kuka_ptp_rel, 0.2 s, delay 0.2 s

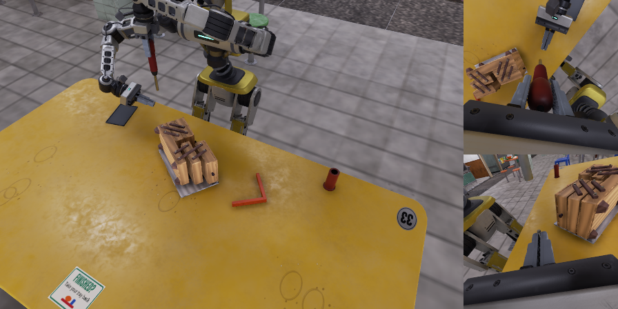R joints 45 69 -69 103 -35 67 -103, 325 -167 142, -25 91 -34, 96 27 1, 2. L joints 122 -8 -82 78 -60 97 20, 315 -126 397, 2 -3 -100, -94 -34 -1, 34. Torso joints 398. Base. Camera 1148 668 1008, -60 -32 -73, -47 88 0

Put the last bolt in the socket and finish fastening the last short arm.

R: PTP_REL {A1 -0.89, A2 -1.16, A3 0.32, A4 -0.31, A5 1.98, A6 0.33, A7 -0.58}
R: GRIP(0.4)
L: PTP_REL {A1 -0.07, A2 0.03, A3 -0.05, A4 -0.03, A5 -0.04, A6 -0.02, A7 -0.09}
L: GRIP(0.3)
